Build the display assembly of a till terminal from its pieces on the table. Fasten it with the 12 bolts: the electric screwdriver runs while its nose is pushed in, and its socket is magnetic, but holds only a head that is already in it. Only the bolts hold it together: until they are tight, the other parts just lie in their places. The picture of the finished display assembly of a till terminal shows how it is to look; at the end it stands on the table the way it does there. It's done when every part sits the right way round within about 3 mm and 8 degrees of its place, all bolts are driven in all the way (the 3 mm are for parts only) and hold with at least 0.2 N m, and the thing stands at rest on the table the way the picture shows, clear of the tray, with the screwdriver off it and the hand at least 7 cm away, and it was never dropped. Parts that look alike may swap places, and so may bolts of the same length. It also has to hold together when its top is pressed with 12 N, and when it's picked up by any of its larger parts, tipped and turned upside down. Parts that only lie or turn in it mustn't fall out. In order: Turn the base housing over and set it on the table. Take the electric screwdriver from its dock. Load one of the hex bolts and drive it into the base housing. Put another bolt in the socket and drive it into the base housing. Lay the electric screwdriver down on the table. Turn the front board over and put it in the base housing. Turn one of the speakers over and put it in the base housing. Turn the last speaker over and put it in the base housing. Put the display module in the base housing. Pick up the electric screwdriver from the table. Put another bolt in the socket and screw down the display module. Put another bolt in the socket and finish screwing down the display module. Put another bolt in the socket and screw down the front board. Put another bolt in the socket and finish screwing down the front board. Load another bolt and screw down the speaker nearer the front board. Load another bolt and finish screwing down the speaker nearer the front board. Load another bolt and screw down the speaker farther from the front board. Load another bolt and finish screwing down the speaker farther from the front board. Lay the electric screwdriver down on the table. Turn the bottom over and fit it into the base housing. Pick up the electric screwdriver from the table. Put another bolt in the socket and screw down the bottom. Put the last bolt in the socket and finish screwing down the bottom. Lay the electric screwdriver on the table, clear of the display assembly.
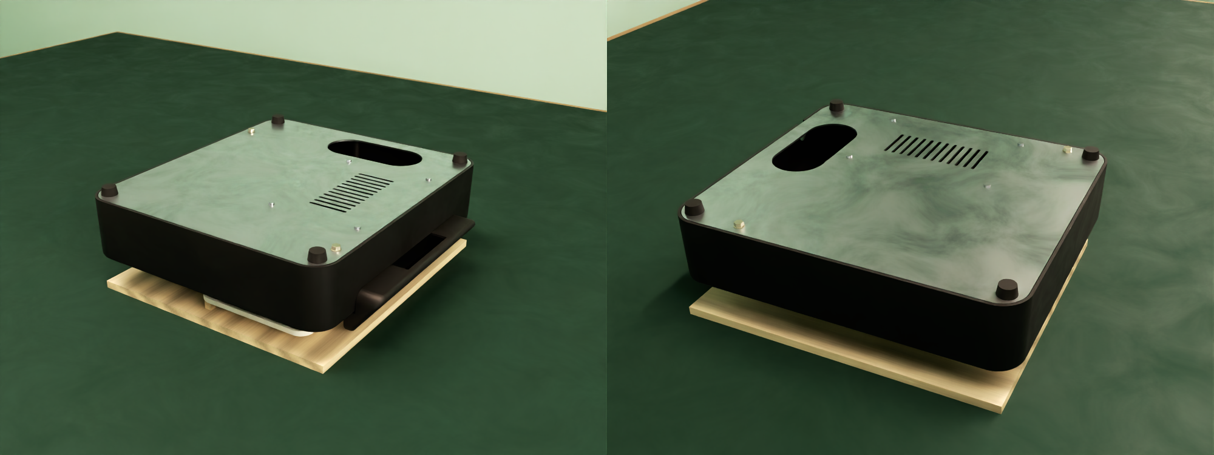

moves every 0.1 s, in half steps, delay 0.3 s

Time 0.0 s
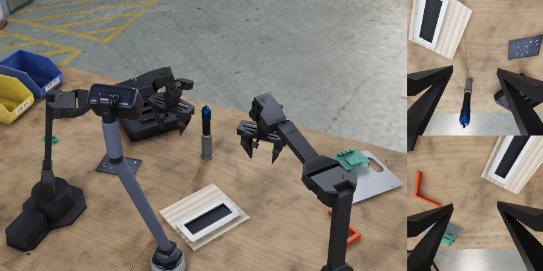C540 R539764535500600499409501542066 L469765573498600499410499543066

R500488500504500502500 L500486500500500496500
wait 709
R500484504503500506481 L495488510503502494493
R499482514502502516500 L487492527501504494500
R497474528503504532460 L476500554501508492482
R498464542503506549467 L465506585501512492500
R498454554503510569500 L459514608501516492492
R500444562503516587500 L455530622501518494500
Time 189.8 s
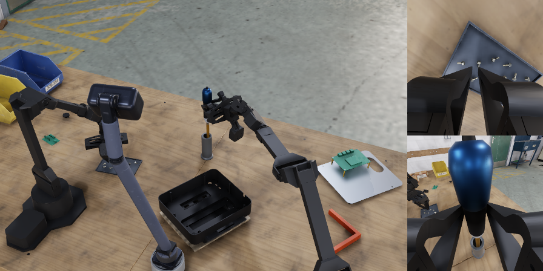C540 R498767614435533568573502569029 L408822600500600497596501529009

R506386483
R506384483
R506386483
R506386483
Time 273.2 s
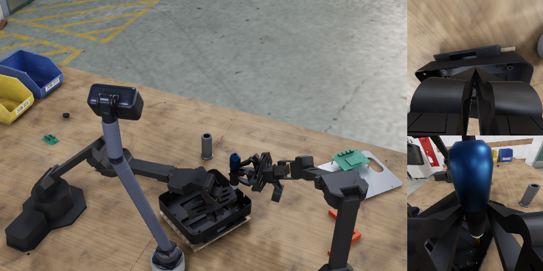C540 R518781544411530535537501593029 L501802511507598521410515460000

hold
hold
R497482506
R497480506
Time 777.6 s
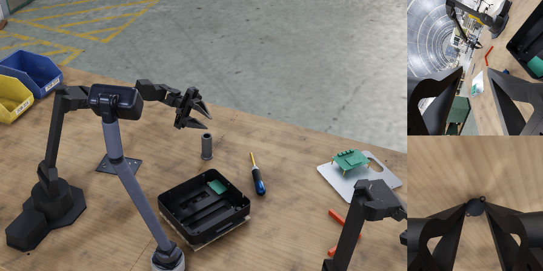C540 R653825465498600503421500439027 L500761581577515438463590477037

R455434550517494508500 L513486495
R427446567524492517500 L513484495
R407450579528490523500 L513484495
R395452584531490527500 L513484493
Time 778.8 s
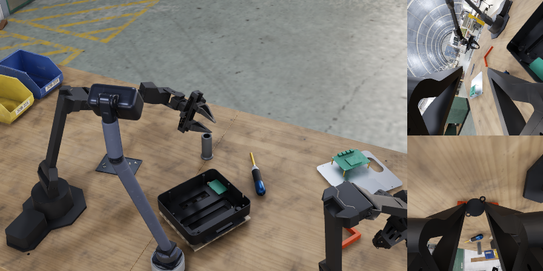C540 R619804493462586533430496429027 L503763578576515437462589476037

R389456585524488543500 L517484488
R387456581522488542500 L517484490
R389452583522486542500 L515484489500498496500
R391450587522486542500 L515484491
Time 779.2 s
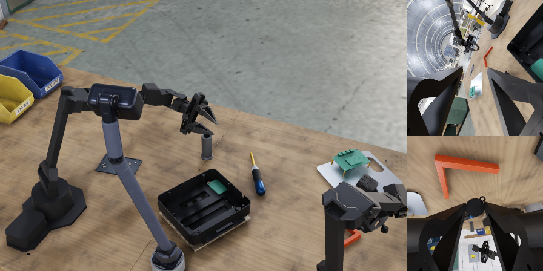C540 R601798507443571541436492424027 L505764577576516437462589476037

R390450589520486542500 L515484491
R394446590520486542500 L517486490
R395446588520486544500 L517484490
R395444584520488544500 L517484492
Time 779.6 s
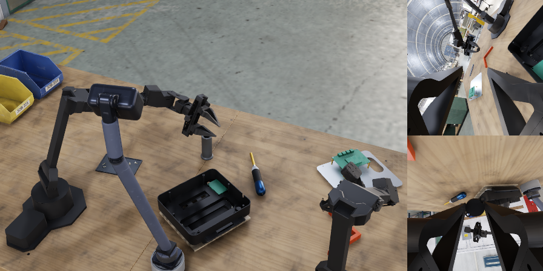C540 R583792520425551543444487418027 L507765575577516438462589475037

R393446582518488544500 L515484491
R393446582518486544500 L515484493
R393448584515486546500 L515482493
R395448584515486546500 L515480493
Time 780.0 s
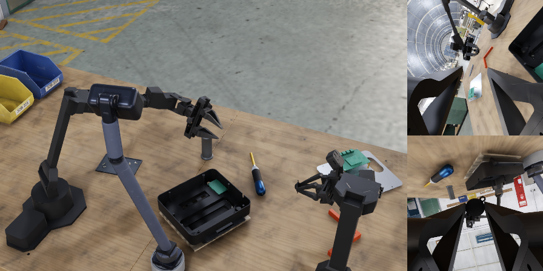C540 R566785533413528540455482413027 L509766573577516438461589475037

R397446584513486548500 L515480493
R399446584511486547500 L515480491
R399444582511486547500 L513480491
R399444580509486547500 L513480491
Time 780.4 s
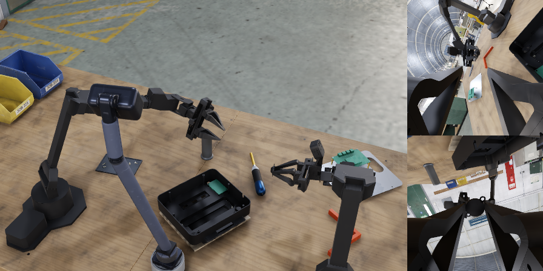C540 R549778545406503534467479408027 L510766572577516438461589475037

R406446573510488543500
R417450564510490539500 L510480497
R441458548509492531500
R463466532508494523500 L508480499
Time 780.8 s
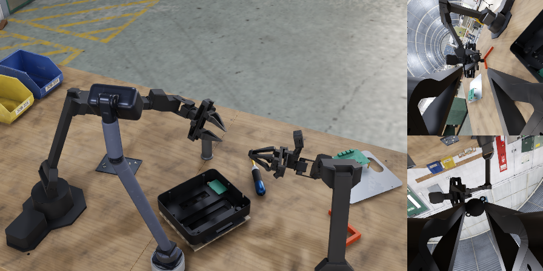C540 R533772558406477526480475405027 L512767571577516438461589475037

R482472520 L508480497
L508480497
L509480495
L510480497
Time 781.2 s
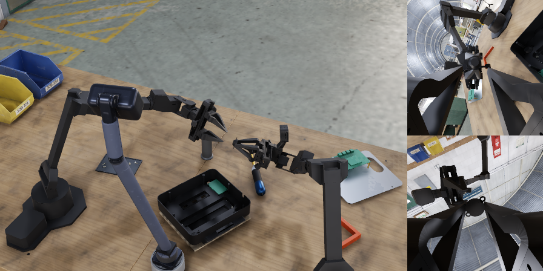C540 R523768566410463521489475404027 L512767571577516438461589475037

hold
L508480497
hold
hold
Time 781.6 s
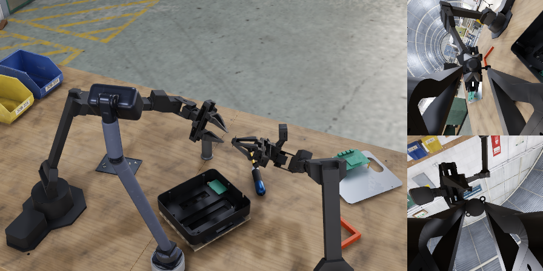C540 R522767566410461520489475404027 L513767570577516438461589475037

hold
hold
hold
hold
hold
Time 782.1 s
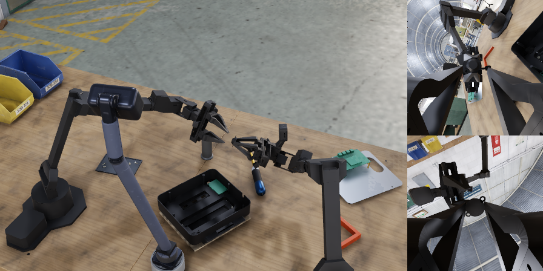C540 R522767566410461520489475404027 L513767570577516438462589475037

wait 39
R500482500 L513480493
R500478498 L522480484
L529480477
L531478473
L529478477
L524478484
L517478492
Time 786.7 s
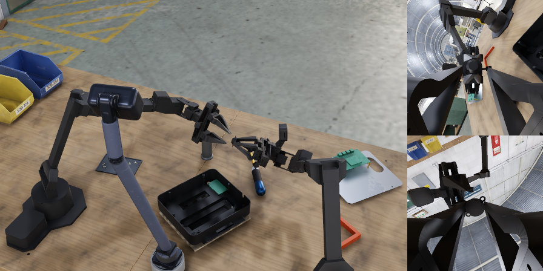C540 R522767567410461520489475404027 L515767569577516438461589475037

hold
hold
hold
hold
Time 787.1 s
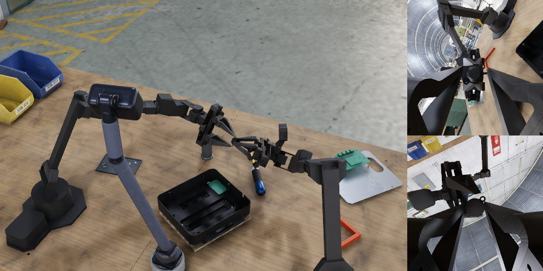C540 R522767567410461520489475404027 L519768565576516438461589475037

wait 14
L504478498501500494494
hold
L504478498501500494494
L504478498501500494494
hold
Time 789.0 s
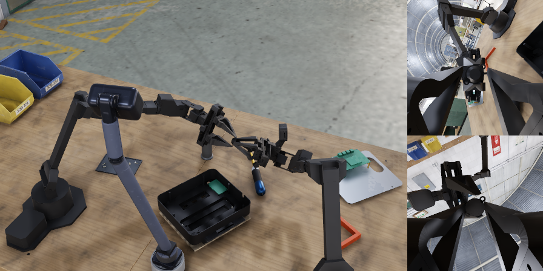C540 R522767567410461520489475404027 L519768565577516438461589475032

L504478498501500494494
hold
L502478498501500494494
hold
hold
hold
hold
hold
hold
hold
hold
R500478498
hold
L502478498
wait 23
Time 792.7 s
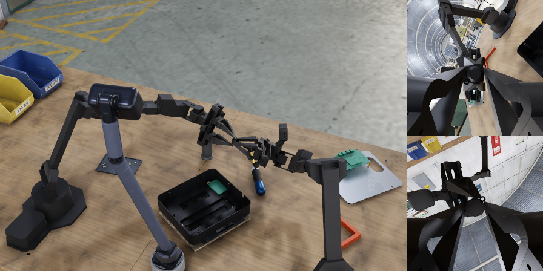C540 R523767567410461520489475404027 L519768565577515438462589475027

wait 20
R500478498504500502515
R500478498504500502510
hold
hold
R508484497 L496474498
R525498492 L480464500502502496500
R547506489504500498500 L467462493502508502500
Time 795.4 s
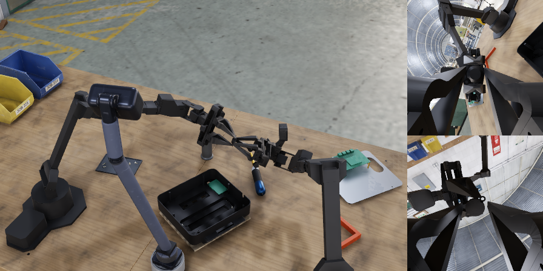C540 R523767567410461520489474404037 L519768565577515438462589475027

R570504487502500496505 L459466472503516512500
R586500485501500490508 L455478447504526524500
R601502478496496481500 L454516417504536543500
R613502473493494473504 L452540395506542557500
R624498470492492465500 L450552382512542564500
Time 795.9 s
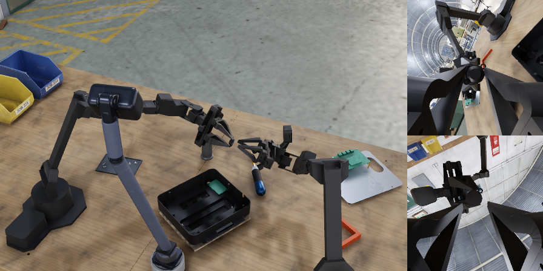C540 R527769565410462520490475404040 L516769564574519435456587475027

R630502469492492461500 L446564382517538568500
R632504467490492461500 L441562387523532569500
R634506467488494459500 L439558393529526569500
R634508469486498458500 L438558397537518568500
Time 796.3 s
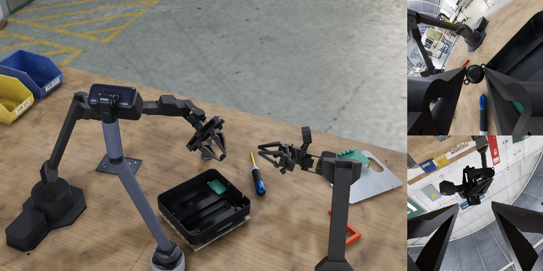C540 R544774563405475520489469406049 L509776551550539423428568487027

R636508472486500456500 L442556402542514565500
R636510472485502454500 L449554408544510557500
R637512474481506454500 L458548419541506546500
R637522476478510456500 L469542434533504534500
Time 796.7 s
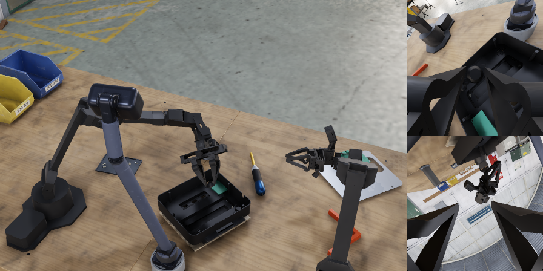C540 R566779558402498518484460410049 L498788533517564425405531506027

R637526476476512455500 L479540448524502521500
R637526476474514455500 L486542458513502511500
R639528478473518453500 L490546463506500505500
R641528478473522453500 L492550465
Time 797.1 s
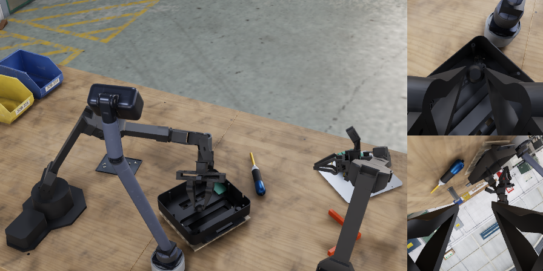C540 R588785553404523519472452417049 L490799519491581442401498513027

R641526476473524453500 L493548467
R643526474473526453500 L497538472
R646526473473528453500 L500524480
R648526473473532453500 L501510488
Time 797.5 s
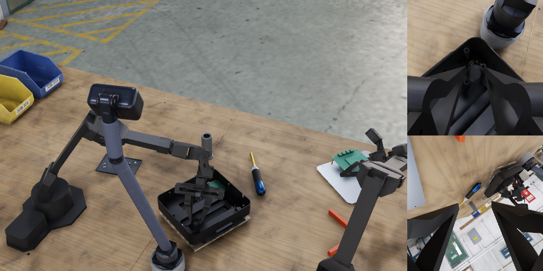C540 R609791549415548521453447429049 L487807512486583446401491513027

R649526475473534453500
R649526477473536453500
R647526479473538453500
R645524477473540453500 L500494496
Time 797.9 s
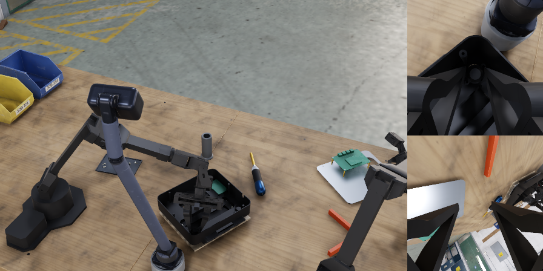C540 R632797544433571522431450448049 L486813509486583447401491513027

R645522477473542451500
R647520475475544451500
R647520475475544451500
R639518474476540455500
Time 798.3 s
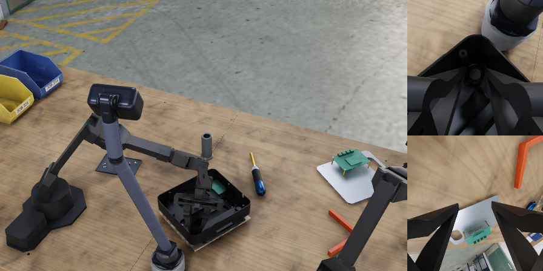C540 R654803539457588519411462473049 L486814509486583447401491513027

R623522476480536462500
R594530484485526470500
R563538490490518479500
R537538496
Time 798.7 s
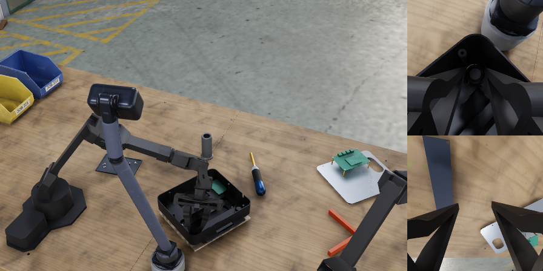C540 R676809535483598511401483501049 L486814509485583447401491513027

R520528500
hold
hold
hold
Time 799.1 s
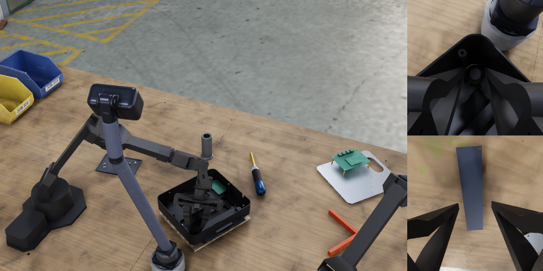C540 R688816532496600504401495514049 L486814509485583447401491513027

hold
R504492500
hold
hold
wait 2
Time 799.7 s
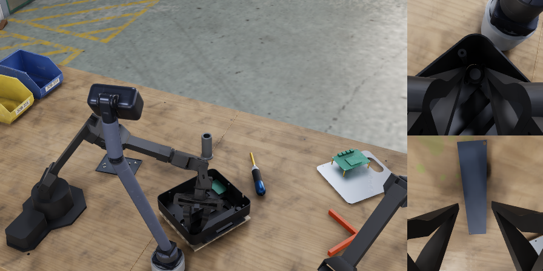C540 R688819532497600504401496514049 L486814509485583447401491513027

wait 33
L503482492
L503472488
L503470486
L503474486
L505484490
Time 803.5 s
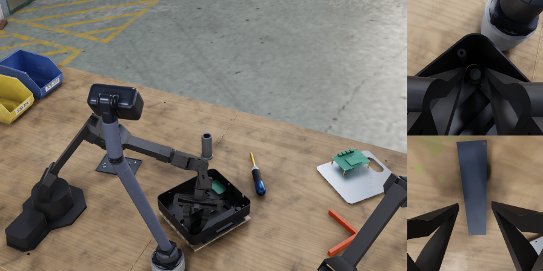C540 R688819532497600503401496514049 L486814509485583447401491513027

L507498493
L507504495
hold
hold
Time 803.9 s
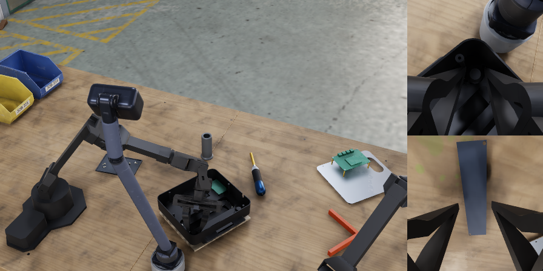C540 R688820532496600503401496514049 L485814508484583447401490513027

hold
hold
hold
hold
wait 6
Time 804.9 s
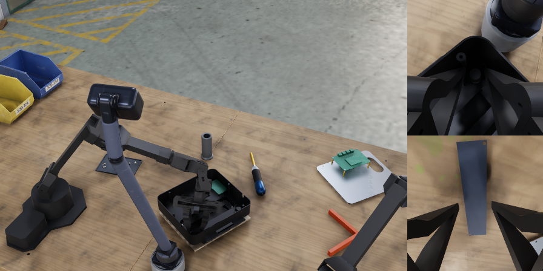C540 R688820532496600503401496514049 L486815507486583446401491512027

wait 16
L502494500
L504492502
L509488507
L513488509
L513490511
L511492513
hold
hold
L509492507
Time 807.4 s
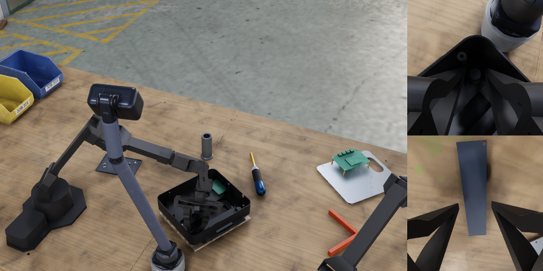C540 R688820532496600503401496514049 L486815508485583446401490513027

L510492505
L511490507500498496500
L511488507
L513486509500496496500
L513484509
L511484509
hold
L509486509500500496500
L507486509
L505488511500502496500
L505488509
L503490506498502496500
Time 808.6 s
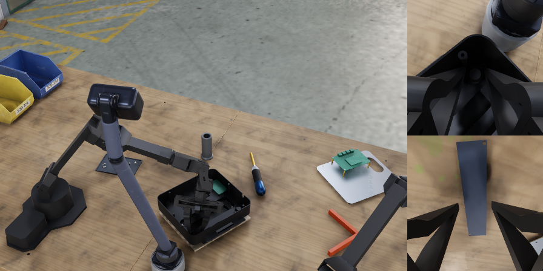C540 R688820532496600503401496514049 L486815508485583446401490513027

hold
hold
L506490505500498498500
L504488500
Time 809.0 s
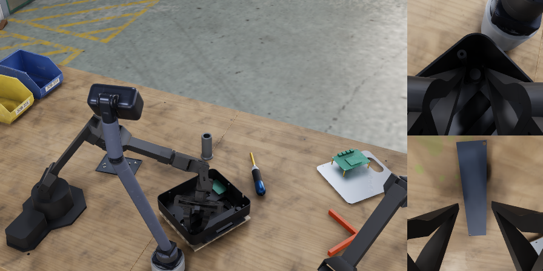C540 R688820532496600503401496514049 L486815508484583447401491514027

L502486496
hold
L502486496500498496500
hold
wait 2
